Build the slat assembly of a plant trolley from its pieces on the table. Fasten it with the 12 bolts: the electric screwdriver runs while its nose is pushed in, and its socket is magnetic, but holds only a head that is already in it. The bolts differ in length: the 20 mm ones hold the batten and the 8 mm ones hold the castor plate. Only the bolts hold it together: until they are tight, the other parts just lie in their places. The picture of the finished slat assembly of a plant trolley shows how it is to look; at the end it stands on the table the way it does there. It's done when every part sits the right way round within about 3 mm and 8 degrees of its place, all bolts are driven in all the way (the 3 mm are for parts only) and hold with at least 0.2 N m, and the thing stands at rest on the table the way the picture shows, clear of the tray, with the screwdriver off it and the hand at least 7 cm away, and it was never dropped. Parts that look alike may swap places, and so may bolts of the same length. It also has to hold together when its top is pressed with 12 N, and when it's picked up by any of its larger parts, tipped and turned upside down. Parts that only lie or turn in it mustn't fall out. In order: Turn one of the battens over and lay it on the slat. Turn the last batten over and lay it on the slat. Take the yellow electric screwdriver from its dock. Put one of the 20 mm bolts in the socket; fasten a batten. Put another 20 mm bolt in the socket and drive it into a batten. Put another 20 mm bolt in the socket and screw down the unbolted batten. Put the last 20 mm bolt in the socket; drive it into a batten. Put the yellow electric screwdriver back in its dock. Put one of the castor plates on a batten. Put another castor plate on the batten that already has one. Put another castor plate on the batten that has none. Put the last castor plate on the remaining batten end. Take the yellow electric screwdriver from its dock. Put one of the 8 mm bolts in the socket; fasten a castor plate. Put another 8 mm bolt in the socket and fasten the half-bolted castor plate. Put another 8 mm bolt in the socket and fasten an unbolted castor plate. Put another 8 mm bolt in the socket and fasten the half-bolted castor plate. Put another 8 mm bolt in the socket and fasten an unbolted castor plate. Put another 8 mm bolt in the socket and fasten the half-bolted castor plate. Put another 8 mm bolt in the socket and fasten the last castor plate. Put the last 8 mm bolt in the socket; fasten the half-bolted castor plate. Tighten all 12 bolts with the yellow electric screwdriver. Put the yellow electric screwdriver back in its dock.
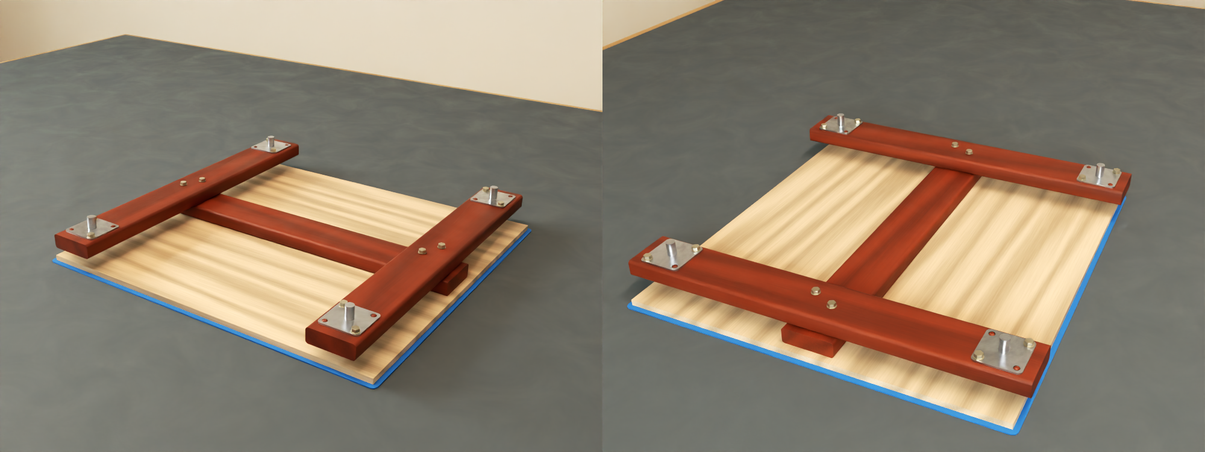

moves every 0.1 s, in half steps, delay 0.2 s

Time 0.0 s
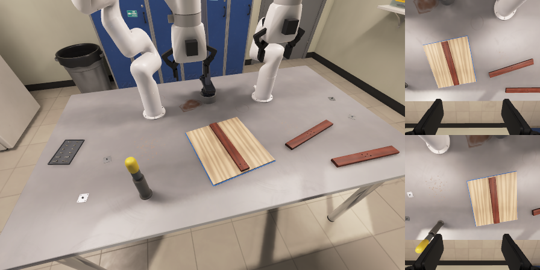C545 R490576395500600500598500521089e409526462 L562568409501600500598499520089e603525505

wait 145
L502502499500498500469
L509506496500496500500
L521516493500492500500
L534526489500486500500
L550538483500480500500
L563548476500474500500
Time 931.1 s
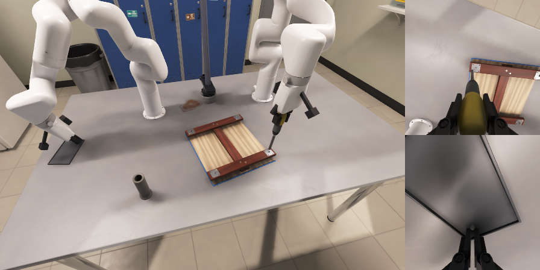C545 R348659403517596524418501557006e411533427 L572613382499600500413499450034e590524483

hold
hold
hold
hold
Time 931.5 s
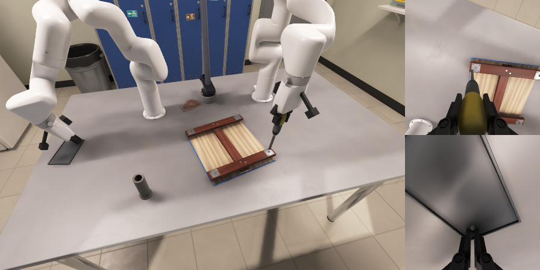C545 R348659403517596524418501557006e411533427 L572613382499600500413499450034e590524483

hold
hold
hold
hold
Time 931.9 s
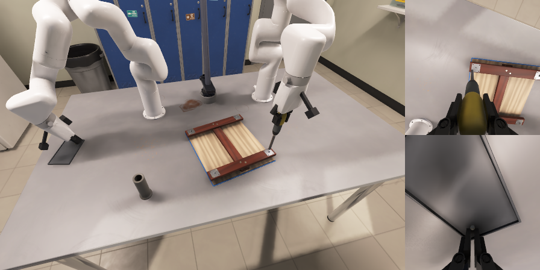C545 R348659403517596524418501557006e411533427 L572613382499600500413499450034e590524483

R500502500500500500495
L499508502
L499506504
L499504502
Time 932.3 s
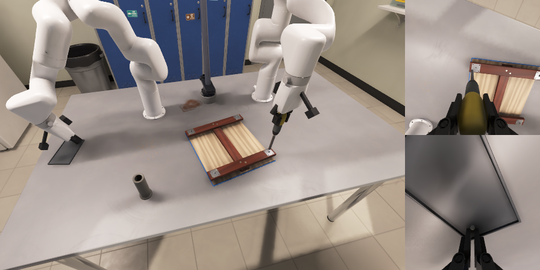C545 R348659403517596524418501557006e411533427 L572613382499600500413499450034e590524483

L499498502
L499490502
L499480502
L500462500
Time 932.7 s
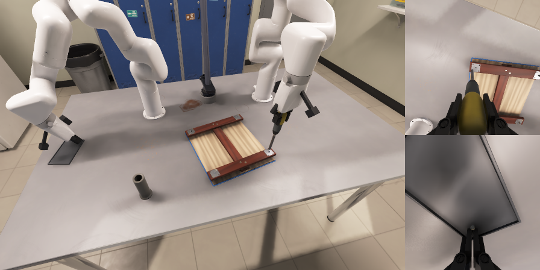C545 R348659403517596524418501557002e411533427 L572612382499600500413499450034e590524483

L501454496
L501458498
L500466500
L498472499
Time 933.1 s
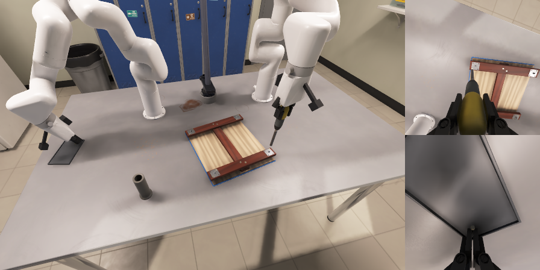C545 R348659403517596524418501557002e411533427 L572605382499600500413499450034e590524485

L500484500
L501490498
hold
hold
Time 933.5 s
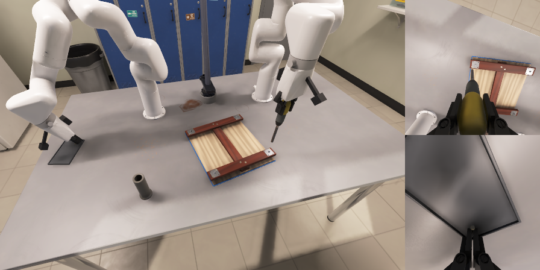C545 R348659403517596524418501557002e411533427 L572600382499600500413500450034e590523485

hold
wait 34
L496498501500502500500
R500498500 L487496501499502502500
R500492500 L473492499499504504500
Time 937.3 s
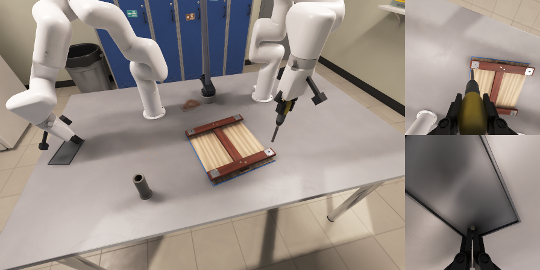C545 R348659403517596524418501557002e411533427 L572600381499600500413500450034e590523485

R500482500 L457488499498506508500
R502472501498498499500 L440484498497510510500
R511462497499492498500 L420480497494512513500
R527460493498484493500 L408476495492514514500
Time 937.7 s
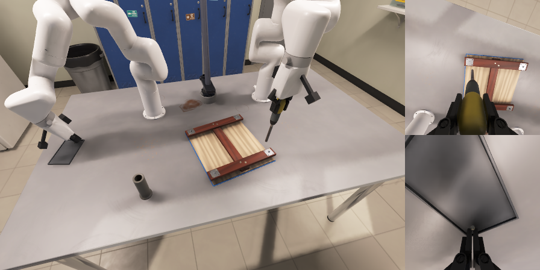C545 R348656403517596523418501557002e411533428 L565599381495600499411495454034e590523485

R545462486495474488500 L402478496494516515500
R565470483492466483500 L399478497494516515500
R583478477491454481500 L399478497491514516500
R594484474487448478500 L395476496491514516500
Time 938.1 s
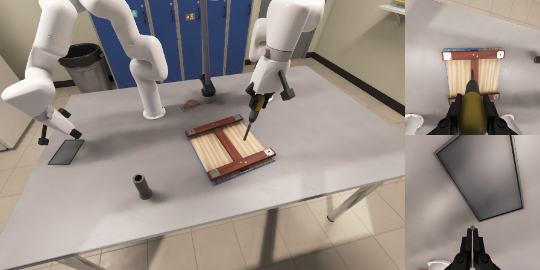C545 R355648401520595523411508544002e415529436 L544594381485599496408484464034e588524484

R598486469485446477500 L402478496492514514500
R600488467484444477500 L402476496491514516500
R601488465482444476500 L402474496489514516500
R598488467482446476500 L405478497490514514500
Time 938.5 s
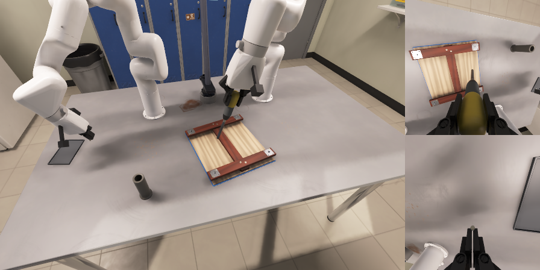C545 R376644395525594522403525504002e420525445 L522589380473596492407472476034e585524480

R596490466482446476500 L414488497490512514500
R600492467479446478500 L429494495491510512500
R602490468477446477500 L443502497493508509500
R601488472477446477500 L462506496496504505500
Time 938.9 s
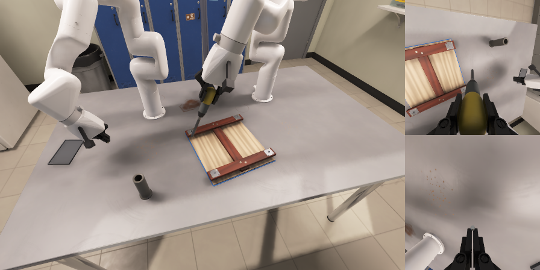C545 R398642389532592521416538461002e423524450 L502586379462592489409461487034e582526476

R597488473477448477500 L483512495
R597488471475448479500 L491510495499500502500
R597488471473448478500 L496506499
R600490469473448478500
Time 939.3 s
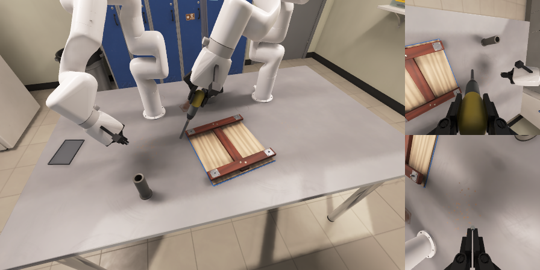C545 R420639382539590520447540425002e426523452 L495588378459591488410458491034e580527473

R595490470472448480500
R595490470470448479500
R596488468470450479500 L501498498
R597488471472454482500
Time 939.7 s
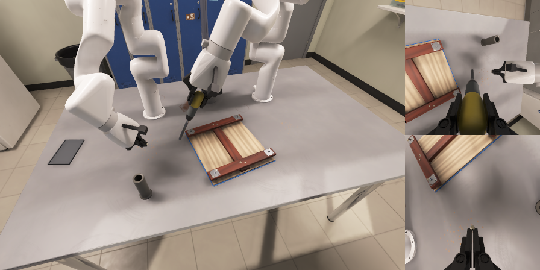C545 R441637376545588519487527405002e428523452 L495589378459590488410458491034e579527473

R589488477475462485500
R577492486479470486500
R563490490484478489500
R546492498491488495500
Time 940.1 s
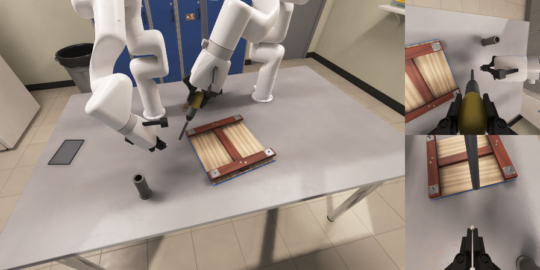C545 R461635371550585518522507403002e430524449 L495589378459590488410458491034e579527473

R530494504496494499500
R515498504
hold
R502500501
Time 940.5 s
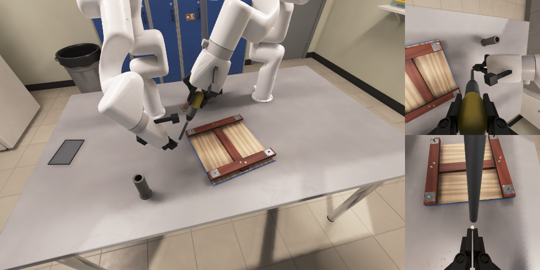C545 R470633371551584517530501405002e431524449 L495589378459590488410458491034e579527473

hold
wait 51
L498502499
L496508499
L494514500
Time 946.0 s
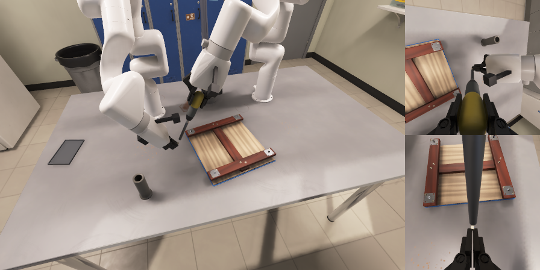C545 R470633371551584517530501405002e431524449 L495589378459590488410458491034e579527473

L494516500
L494514500
R500498500 L496512501
L496506501
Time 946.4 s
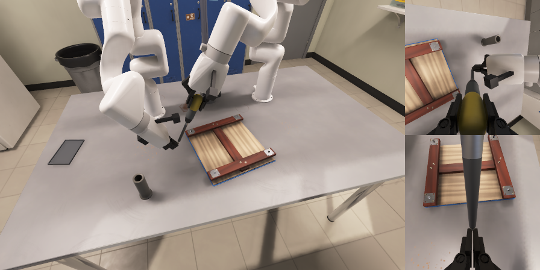C545 R470633371551584517530501405002e431524449 L493592378459590488410458491034e579528472

L498502499
hold
hold
hold
hold
